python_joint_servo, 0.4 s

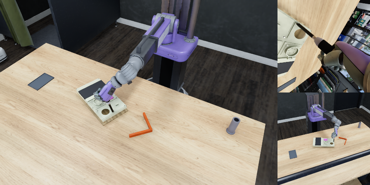R joints -9 96 197 -44 -66 -38, 817 -35 187, 8 -91 -41, 83 29 -48, 0, tips 36 65 101, 19 31 74, 5 29 74, -8 26 70, -19 28 65. Torso joints 520. Base. Camera 1409 559 1021, -61 -35 -71, -50 87 1
arm.servo_j([-0.165, 1.679, 0.197, -0.776, -1.153, -0.671])
arm.gripper.move(0.000)
arm.move_thumb(0.036, 0.065, 0.101)
arm.move_index(0.019, 0.031, 0.074)
arm.move_middle(0.005, 0.029, 0.074)
arm.move_ring(-0.008, 0.026, 0.070)
arm.move_little(-0.019, 0.028, 0.065)
torso.move(0.520)
base.move(0.000, 0.000, 0.000)

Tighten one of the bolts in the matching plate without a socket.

arm.servo_j([-0.164, 1.678, 0.197, -0.771, -1.152, -0.669])
arm.move_thumb(0.034, 0.069, 0.100)
arm.move_index(0.019, 0.031, 0.051)
arm.move_ring(-0.008, 0.026, 0.068)
arm.move_little(-0.017, 0.029, 0.064)
